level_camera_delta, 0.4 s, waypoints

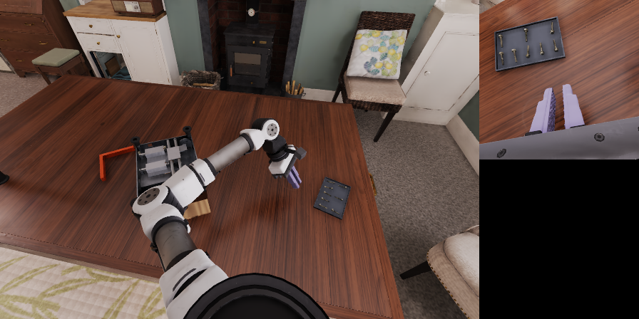R 190 609 443, 52 81 -27, -47 0 -88, 12. Base. Head 11 48. Camera 678, 0 74 67, 100 0 0

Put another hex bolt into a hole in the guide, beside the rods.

R581531484493497485500 B500500500
